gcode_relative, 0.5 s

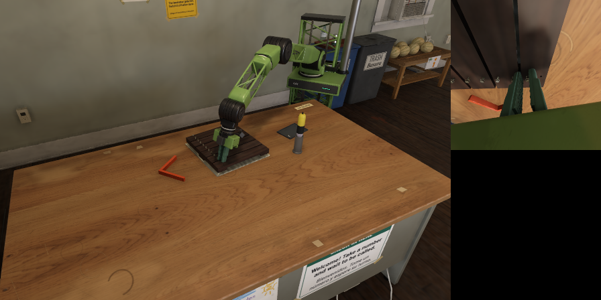R 1209 -114 42, 24 -10 -97, 28 96 -3, 13. Base. Camera 2226 418 876, -74 -37 -56, -44 90 -1

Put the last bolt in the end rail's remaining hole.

G91 G1 X-5.3 Y2.6 Z20.9 A0.4 B1.0 C-1.2 S13.2
